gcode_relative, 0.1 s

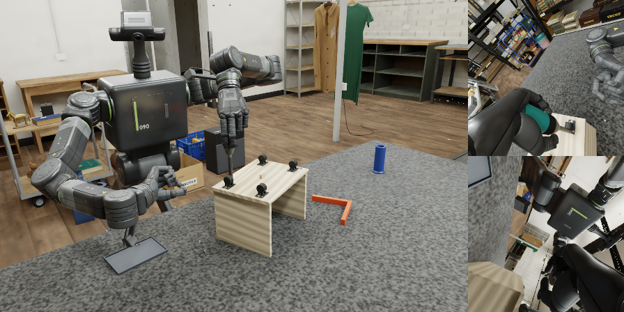R 505 -98 183, 9 98 -15, -99 10 8, 2, tips 18 35 107, 18 60 108, 6 44 74, -10 40 66, -21 39 59. L 560 15 297, 0 2 -100, -87 49 1, 35, tips 15 -16 124, 24 -66 125, 7 -67 125, -10 -43 56, -22 -42 51. Base. Camera 1324 -484 600, -78 52 -35, 57 82 -4

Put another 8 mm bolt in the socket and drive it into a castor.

T1 G91 G1 X0.0 Y0.0 Z0.0 A0.0 B0.0 C0.0 S2.0
T2 G91 G1 X0.0 Y0.0 Z0.0 A0.0 B0.0 C0.0 S42.8
T2 M100 (ring) 0.0 0.2 2.6
T2 M100 (little) 0.5 0.6 2.1
